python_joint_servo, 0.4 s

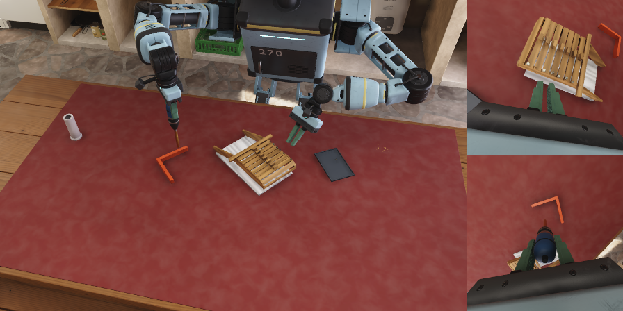R joints 143 45 -107 82 -72 94 -94, 566 -313 294, 0 0 -100, -77 -64 0, 36. L joints 105 47 -97 133 -139 59 -112, 451 87 113, 47 -42 -78, -53 -84 13, 10. Torso joints 398. Base. Camera 1561 153 1241, -65 -17 -74, -22 97 -3
right.servo_j([2.501, 0.782, -1.873, 1.437, -1.263, 1.636, -1.645])
right.gripper.move(0.036)
left.servo_j([1.841, 0.823, -1.690, 2.319, -2.428, 1.026, -1.962])
left.gripper.move(0.010)
torso.move(0.398)
base.move(0.000, 0.000, 0.000)

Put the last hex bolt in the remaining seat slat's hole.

right.servo_j([2.498, 0.782, -1.874, 1.437, -1.263, 1.635, -1.645])
right.gripper.move(0.026)
left.servo_j([1.771, 0.999, -1.625, 2.345, -2.293, 0.921, -1.716])
left.gripper.move(0.015)
torso.move(0.399)
